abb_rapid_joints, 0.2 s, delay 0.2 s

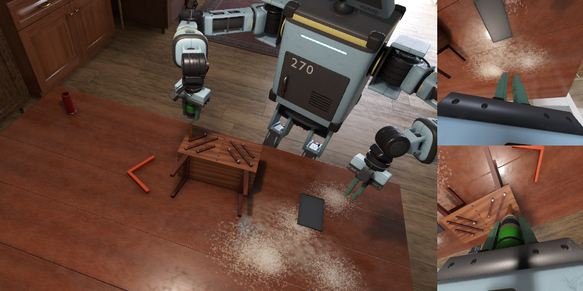R joints 95 42 -82 89 -93 97 37, 499 -255 295, -3 -3 -100, 18 -98 3, 37. L joints 104 74 -104 126 -109 67 -133, 406 329 252, 34 -5 -94, 17 98 1, 12. Torso joints 512. Base. Camera 1143 270 1019, -59 -36 -73, -60 79 9
T_ROB_R: MoveAbsJ [94.5,42.1,-81.9,89.5,-93.0,97.4,36.7], vmax, fine, tool0;
T_ROB_R: g_MoveTo 37.3;
T_ROB_L: MoveAbsJ [103.6,73.9,-104.4,126.5,-109.4,67.0,-133.2], vmax, fine, tool0;
T_ROB_L: g_MoveTo 12.0;
Set_torso [512.0];
Set_base [0.0,0.0,0.0];

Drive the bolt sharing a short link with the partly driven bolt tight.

T_ROB_R: MoveAbsJ [93.9,42.2,-81.2,89.7,-93.1,97.7,59.7], vmax, fine, tool0;
T_ROB_R: g_MoveTo 0.0;
T_ROB_L: MoveAbsJ [103.7,74.0,-104.3,126.6,-109.5,67.0,-133.2], vmax, fine, tool0;
Set_base [0.1,-0.1,0.0];
